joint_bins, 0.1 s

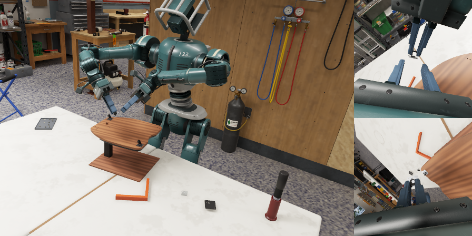R joints 87 30 -84 81 -67 62 72, 540 -10 336, 4 66 -75, -44 -66 -60, 11. L joints 101 23 -108 123 -150 81 62, 496 15 339, 86 -14 -50, -45 -68 -58, 39. Torso joints 465. Base. Camera 1336 731 808, -80 -44 -41, -52 85 10

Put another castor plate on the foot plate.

128 128 128 128 128 128 128 0 128 128 128 128 128 128 128 103 128 128 128 128
